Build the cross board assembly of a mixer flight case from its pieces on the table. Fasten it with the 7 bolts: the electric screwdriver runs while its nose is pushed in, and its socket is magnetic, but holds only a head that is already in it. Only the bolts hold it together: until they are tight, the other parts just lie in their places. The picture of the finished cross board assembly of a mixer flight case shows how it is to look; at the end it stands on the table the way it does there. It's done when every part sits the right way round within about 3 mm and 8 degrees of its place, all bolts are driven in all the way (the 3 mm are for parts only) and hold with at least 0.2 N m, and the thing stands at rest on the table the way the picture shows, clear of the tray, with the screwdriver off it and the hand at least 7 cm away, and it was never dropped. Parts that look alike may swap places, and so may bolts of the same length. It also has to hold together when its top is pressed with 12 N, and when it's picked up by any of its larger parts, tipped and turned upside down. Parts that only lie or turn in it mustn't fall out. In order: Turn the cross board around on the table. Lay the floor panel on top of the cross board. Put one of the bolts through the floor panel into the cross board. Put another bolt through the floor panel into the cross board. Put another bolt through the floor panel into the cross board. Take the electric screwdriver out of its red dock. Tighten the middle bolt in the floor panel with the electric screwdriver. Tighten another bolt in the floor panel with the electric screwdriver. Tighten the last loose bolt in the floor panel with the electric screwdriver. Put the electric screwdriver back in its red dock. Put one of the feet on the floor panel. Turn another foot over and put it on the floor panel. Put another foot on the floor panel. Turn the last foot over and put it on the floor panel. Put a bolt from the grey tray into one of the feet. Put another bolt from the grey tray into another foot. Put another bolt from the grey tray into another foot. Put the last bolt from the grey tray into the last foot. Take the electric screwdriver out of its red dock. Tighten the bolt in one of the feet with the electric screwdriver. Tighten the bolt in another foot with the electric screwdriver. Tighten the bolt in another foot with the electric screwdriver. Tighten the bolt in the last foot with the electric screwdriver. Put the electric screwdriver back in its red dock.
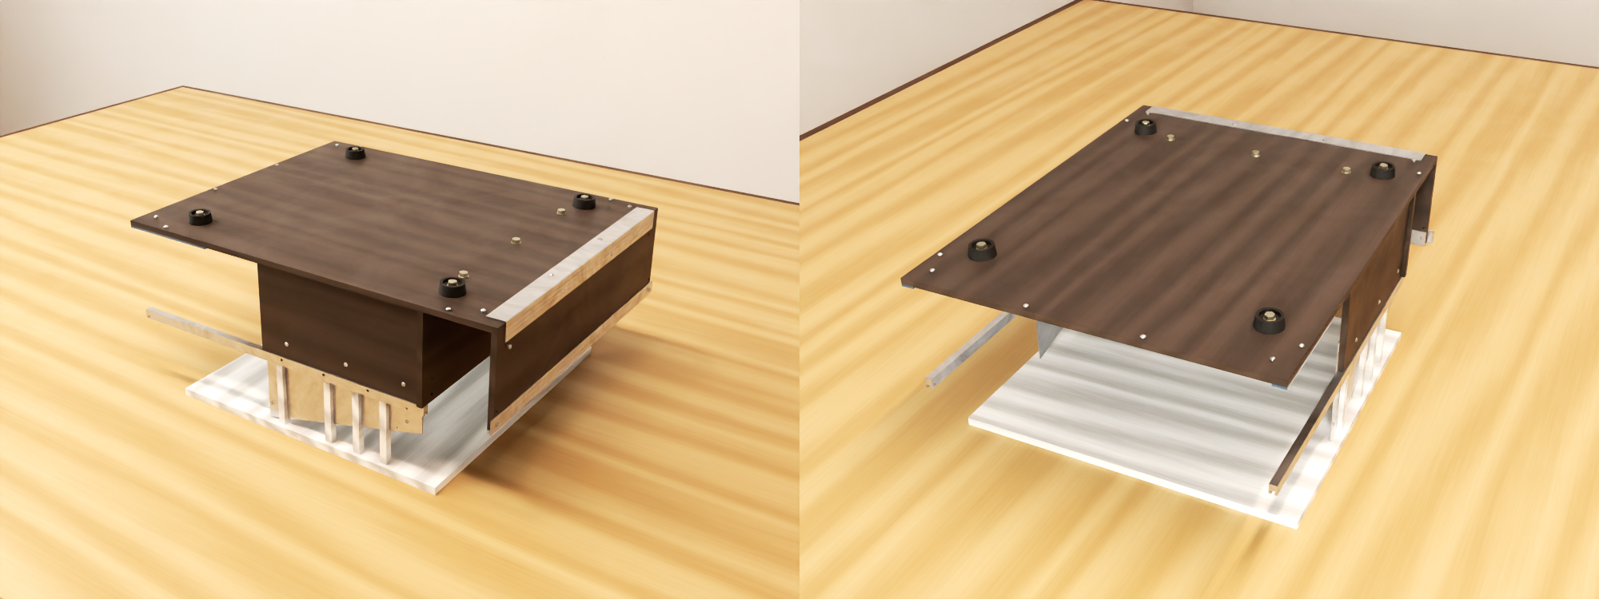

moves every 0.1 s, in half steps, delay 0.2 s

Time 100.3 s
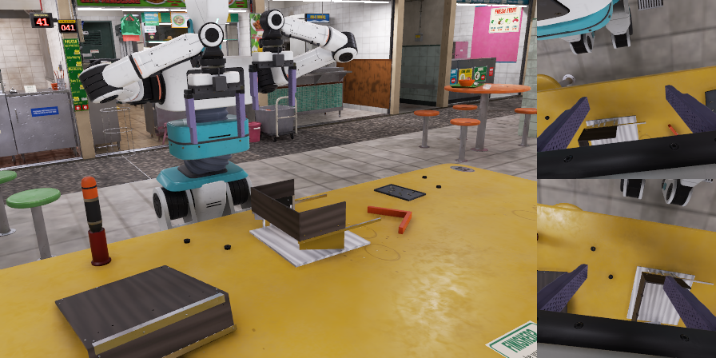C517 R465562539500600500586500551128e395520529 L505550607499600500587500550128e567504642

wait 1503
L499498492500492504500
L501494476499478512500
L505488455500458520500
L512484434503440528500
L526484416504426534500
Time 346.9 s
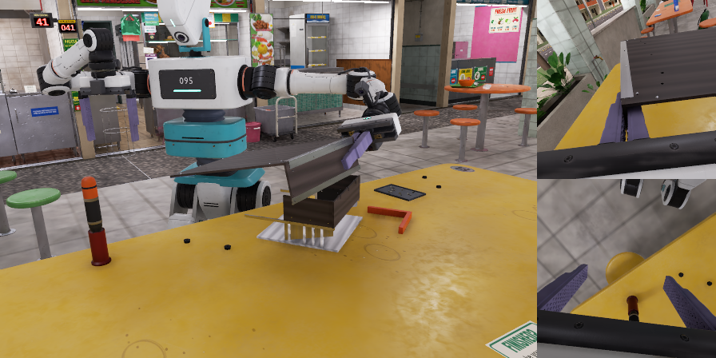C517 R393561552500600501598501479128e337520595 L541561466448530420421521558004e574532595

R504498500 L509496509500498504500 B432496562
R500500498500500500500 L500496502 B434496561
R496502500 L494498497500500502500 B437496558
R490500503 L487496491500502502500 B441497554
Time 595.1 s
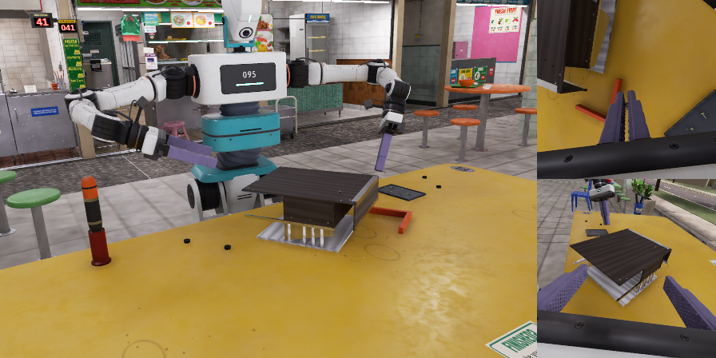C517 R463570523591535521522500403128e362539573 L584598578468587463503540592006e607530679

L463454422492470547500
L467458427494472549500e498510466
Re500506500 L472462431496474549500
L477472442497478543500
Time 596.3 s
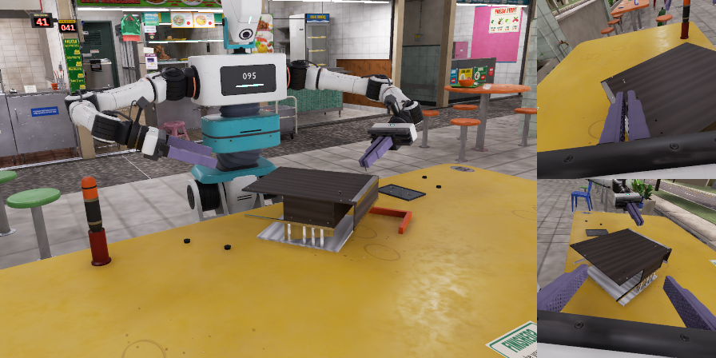C517 R463570523591535521522500403128e362540573 L562581531433536435433508574006e601542650

L489510475502496514500
L492508483501498508500
L495504489501498506500
L497504492501498506500
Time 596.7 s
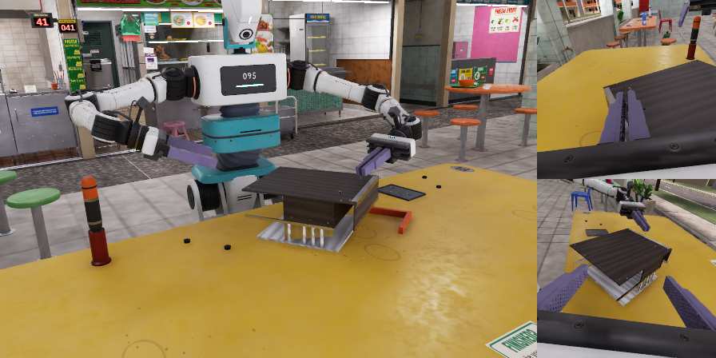C517 R463570523591535521522500403128e362540573 L559583524431527433430497571006e596550642

hold
L498502498
hold
hold
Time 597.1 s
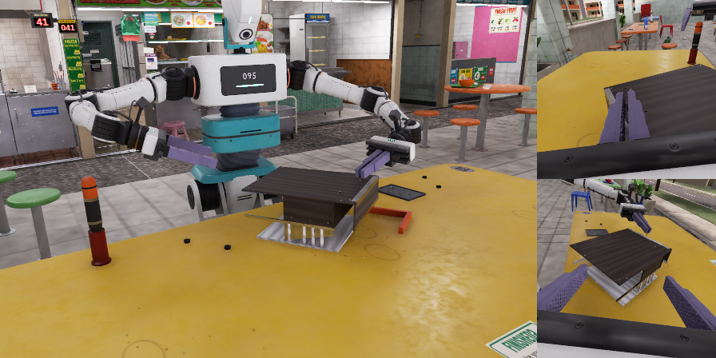C517 R463570523591535521522500403128e362540573 L558584522431525432429494571006e595552640

hold
hold
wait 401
L493502505500502500500
L481504512500504502500
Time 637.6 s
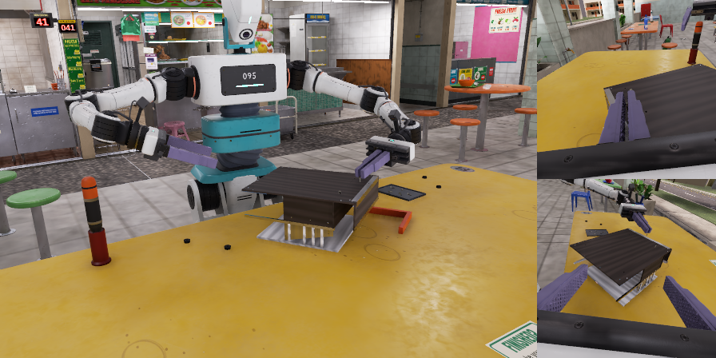C517 R463570523591535521522500403128e362540573 L558584522431525432429495571006e595551640

L474504517500506502500
L474504515500506502500
L477506513500506500500
L483508510500504500500
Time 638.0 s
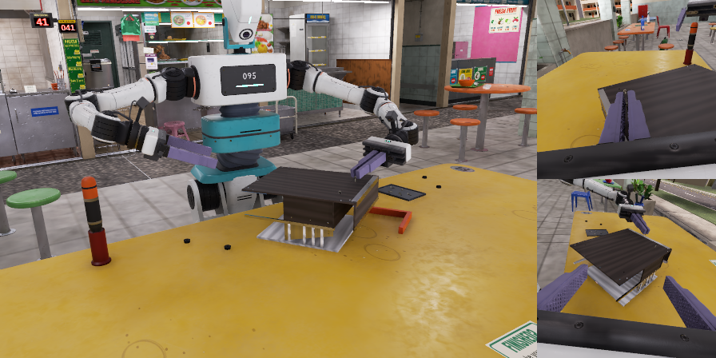C517 R463570523591535521522500403128e362540573 L554585524429524434431494572006e595552641

L491508505
L496506502
L498506500
L498506500
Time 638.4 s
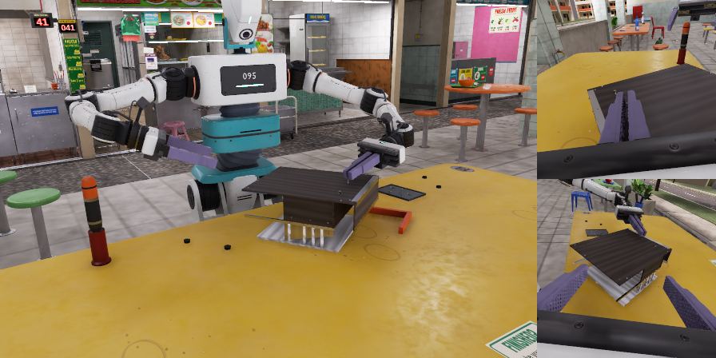C517 R463570523591535521522500403128e362540573 L551586526427524436433494574006e595553642

L500504500
L500502500
L500502500
hold
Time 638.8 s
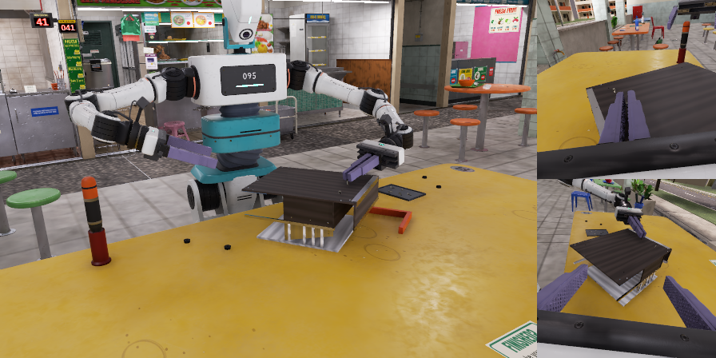C517 R463570523591535521522500403128e362540573 L551587527427524436433494574006e595554642

L500502500
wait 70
L500500502
L500500502500498500500
hold
L500502500500496500500
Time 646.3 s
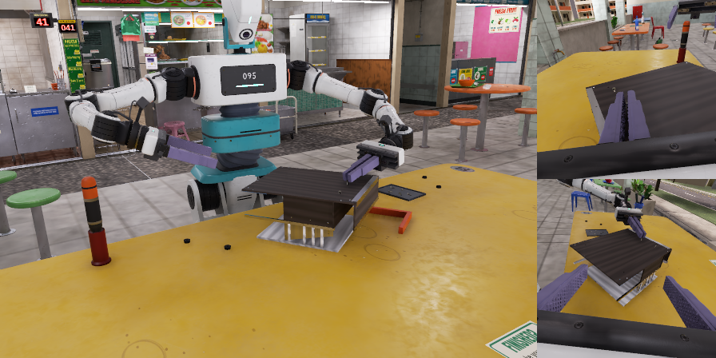C517 R463570523591535521522500403128e362540573 L550588527427524436433494574006e595554642

hold
L500500500500498500500
L500500500500498500500
L500500500500496500500
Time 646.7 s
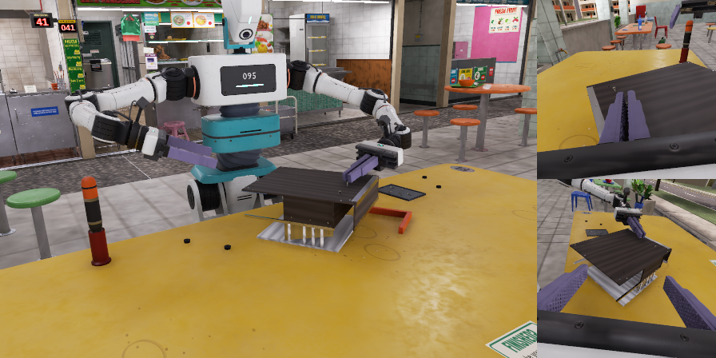C517 R463570523591535521522500403128e362540573 L550588527428524434431494573006e596554644

L500502500
L500500500500498500500
L500500500500498500500
L500500500500496500500
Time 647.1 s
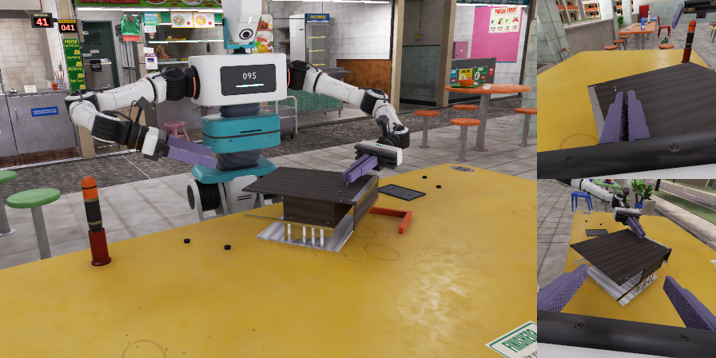C517 R463570523591535521522500403128e362540573 L550588527430524433430494571006e596554645

L502502500
L500500500500498500500
L500500500500498500500
L500502500500496500500
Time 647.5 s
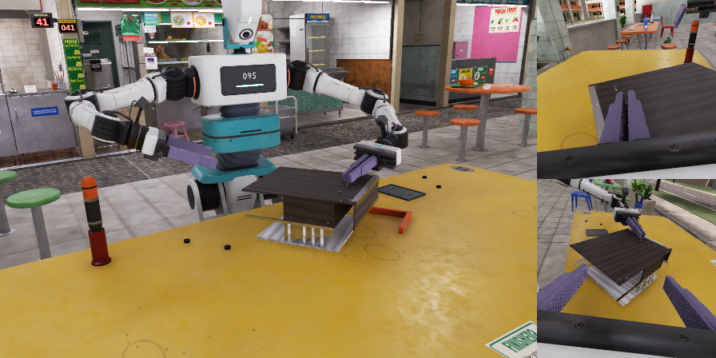C517 R463570523591535521522500403128e362540573 L550588527431524432429494570006e597554646

hold
L500502500500498500500
L500502500500498500500
hold
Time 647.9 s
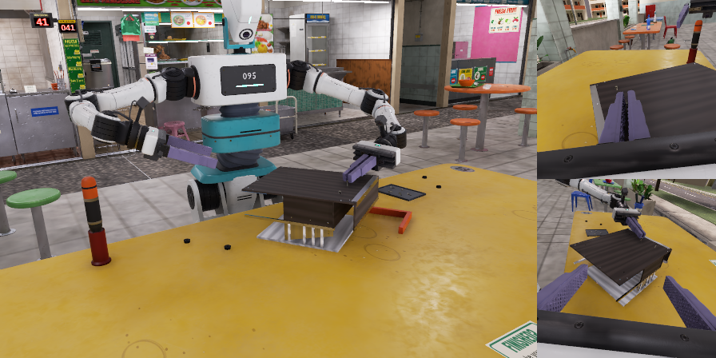C517 R463570523591535521522500403128e362540573 L551588527433524430427494568006e597554646

L500502500
L500504500502500500500
L500504500
L500502500
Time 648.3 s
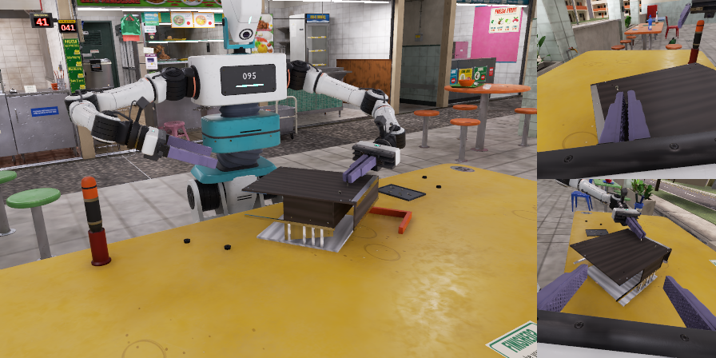C517 R463570523591535521522500403128e362540573 L551588527433524429426494567006e597555647

L500504500e502496498
hold
L500502500
L500502500
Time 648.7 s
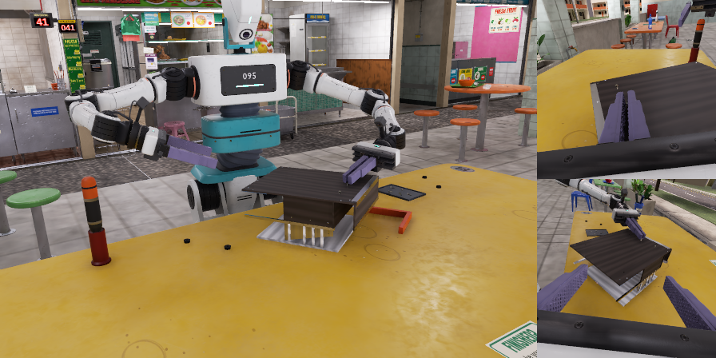C517 R463570523591535521522500403128e362540573 L551589527433524429426493567006e597554647

hold
hold
hold
hold
